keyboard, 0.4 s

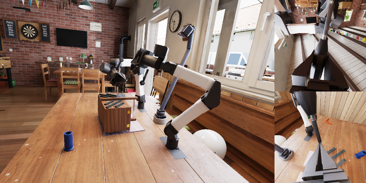R -64 159 913, 53 40 -75, -74 -22 -64, 1. L -15 47 897, -59 -16 79, -75 -25 -62, 34. Camera 483, 2 24 97, 100 -7 0

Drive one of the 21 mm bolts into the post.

R> d1 r1 x1 L> d3 r4 i1 x10
